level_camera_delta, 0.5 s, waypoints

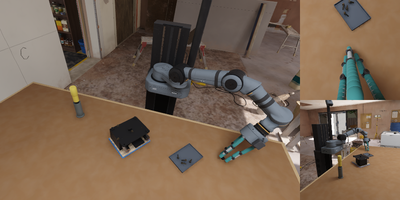R 424 681 435, -55 82 -15, -62 -29 73, 29. Base. Camera 704, 5 63 78, 100 -8 0

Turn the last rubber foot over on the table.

R501500499500500500491 B500500500
